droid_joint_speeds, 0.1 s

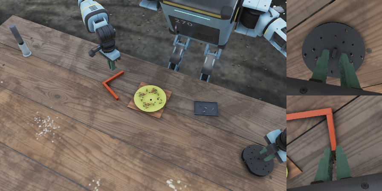R joints 121 67 -97 123 -95 80 76, 434 -302 86, 5 4 -100, -34 -94 -6, 8. L joints 110 63 -85 69 97 -81 142, 566 492 65, 4 -18 -98, 69 72 -10, 20. Torso joints 359. Base. Camera 1140 252 1068, -51 -27 -82, -44 90 -3

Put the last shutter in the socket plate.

[-0.11, -0.67, 0.10, -0.12, -0.09, -0.01, 0.91, 1.00, 0.00, 0.01, 0.00, 0.01, 0.00, 0.00, 0.00, 0.82, -0.001, 0.000, 0.000, 0.00]
